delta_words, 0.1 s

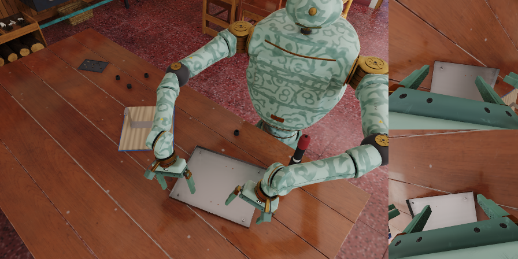R -64 892 530, 25 93 -28, -87 34 35, 110. L 158 887 438, -38 92 -1, -85 -35 39, 110. Base. Camera 972, -1 74 67, 100 1 0

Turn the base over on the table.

R right 3 down 14 L left 2 down 12 away 2
